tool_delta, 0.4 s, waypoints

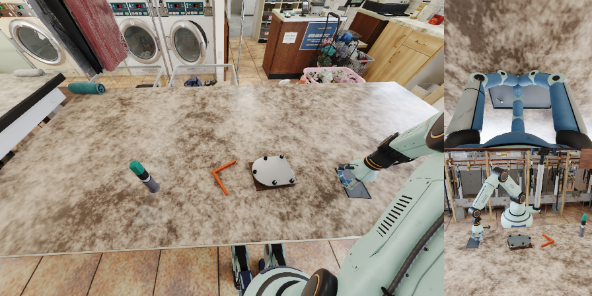R 551 621 294, -6 100 -1, 56 4 83, 0, tips 0 -8 132, 7 4 132, -7 4 132. Base. Camera 639, 0 79 62, 100 0 0

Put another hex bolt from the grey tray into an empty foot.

R530490457500500497499t500502498i498498498m502498498 B500500500
